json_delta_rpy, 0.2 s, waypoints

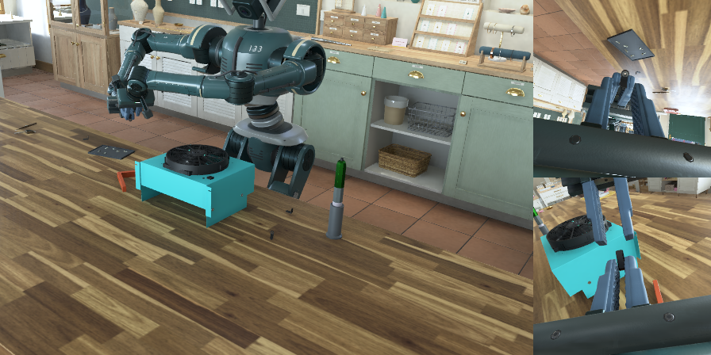R 407 -248 208, 50 85 -16, 86 -50 0, 8. L 427 -207 233, -36 -61 -71, 86 -51 -1, 23. Base. Camera 1641 1207 770, -75 -53 -38, -59 80 5

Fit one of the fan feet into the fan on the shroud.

{"right": {"position": {"x": 0.1, "y": -0.1, "z": 0.1}, "rotation": {"roll": 0.1, "pitch": 0.1, "yaw": 0.0}, "grip": 0.05}, "left": {"position": {"x": 0.1, "y": 0.0, "z": 0.1}, "rotation": {"roll": -0.1, "pitch": -0.1, "yaw": -0.1}}}
